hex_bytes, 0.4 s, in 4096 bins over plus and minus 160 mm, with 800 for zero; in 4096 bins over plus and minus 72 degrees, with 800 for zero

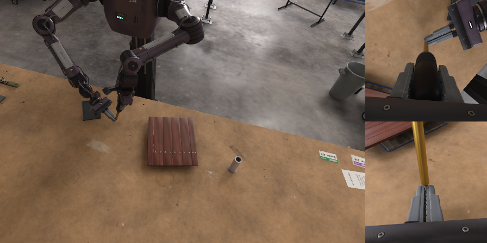R -255 996 797, 75 47 -47, -53 0 -85, 2. L -200 833 763, -26 95 16, -41 -26 87, 33. Base. Camera 1038, 10 77 63, 99 -12 0

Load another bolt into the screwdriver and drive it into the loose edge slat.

800800800800800800FFF7F67EF81080580CADEFEC800800800
